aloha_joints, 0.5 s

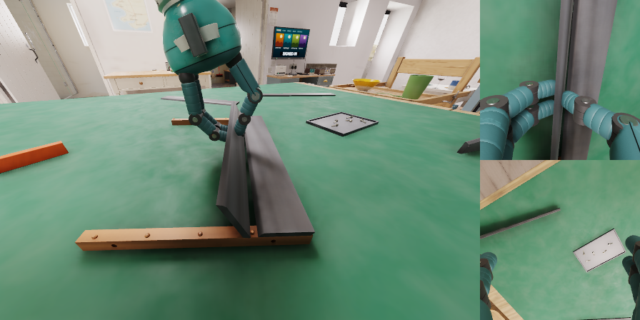R joints 103 100 -44 106 111 -111 -52, 432 -381 263, 0 0 -100, 0 100 0, 126, tips 0 -75 146, 12 74 147, -12 74 147. L joints 107 55 -75 121 -94 68 2, 413 7 45, 1 -31 -95, 2 -95 31, 1, tips 0 9 142, 12 -9 144, -12 -10 145. Torso joints 358. Base. Camera 181 -1 140, 84 -1 -54, -1 -100 0
[1.867, 0.958, -1.313, 2.117, -1.637, 1.187, 0.034, 0.01, 0.000, 0.009, 0.142, 0.012, -0.009, 0.144, -0.012, -0.010, 0.145, 1.789, 1.750, -0.770, 1.848, 1.939, -1.940, -0.904, 1.00, 0.000, -0.075, 0.146, 0.012, 0.074, 0.147, -0.012, 0.074, 0.147, 0.358, 0.000, 0.000, 0.000]

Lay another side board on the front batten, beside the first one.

[1.880, 0.933, -1.320, 2.099, -1.637, 1.206, 0.044, 0.00, 0.000, 0.000, 0.139, 0.012, -0.002, 0.142, -0.012, -0.001, 0.142, 1.788, 1.750, -0.770, 1.846, 1.938, -1.940, -0.906, 1.00, 0.000, -0.075, 0.146, 0.012, 0.074, 0.147, -0.012, 0.074, 0.147, 0.358, 0.000, 0.000, 0.000]
